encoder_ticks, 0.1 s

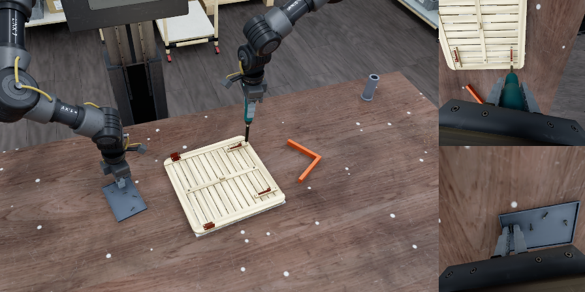R joints 69 13 -126 94 -53 -24 -115, 391 -147 16, 1 -5 -100, 96 27 0, 10. L joints 91 44 -124 128 -63 -19 -110, 368 298 188, 0 0 -100, -99 15 0, 34. Torso joints 869. Base. Camera 1189 -86 1007, -63 22 -74, 32 95 1
2836,2194,611,3119,1444,1773,743,10,3080,2553,642,3505,1336,1830,797,34,869,0,0,2048

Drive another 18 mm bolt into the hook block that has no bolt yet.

2835,2195,610,3118,1446,1772,740,10,3074,2553,641,3500,1340,1827,791,0,869,0,0,2048
